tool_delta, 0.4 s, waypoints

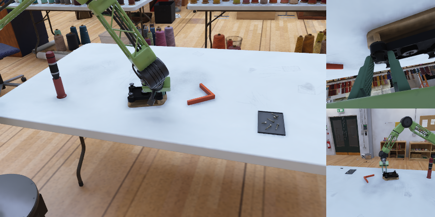R -57 604 1120, 3 72 69, -100 -1 5, 30. Base. Camera 653, -3 52 85, 100 7 0

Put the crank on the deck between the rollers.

R487500486500500494500 B500500500
